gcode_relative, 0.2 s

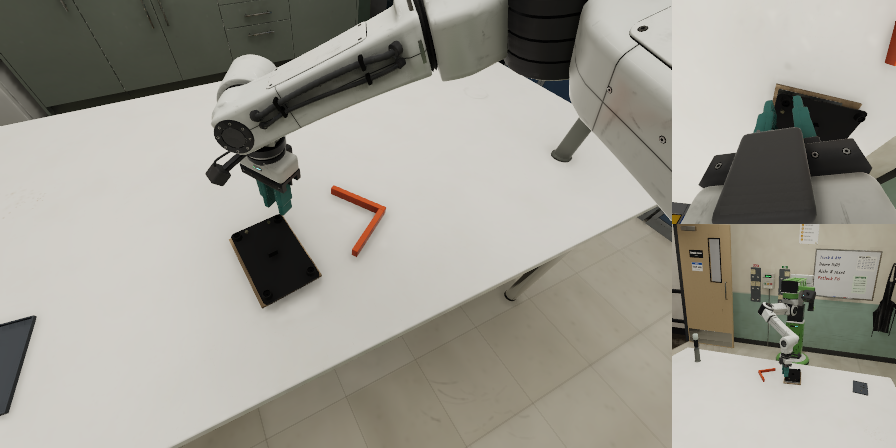R 912 102 67, 1 0 -100, -85 -52 -1, 26. Base. Head -25 52. Camera 510 163 498, 56 -26 -79, -42 -91 0

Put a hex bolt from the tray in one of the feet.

G91 G1 X-0.3 Y0.4 Z8.7
